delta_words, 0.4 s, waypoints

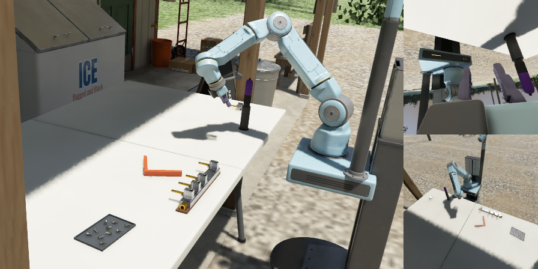R 153 538 1775, 53 83 17, -32 1 95, 38. Base. Camera 720, 3 36 93, 100 -9 0

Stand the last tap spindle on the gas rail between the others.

R right 33 down 1 away 140 tipaway 2 ccw 12 tipleft 1 B500500500
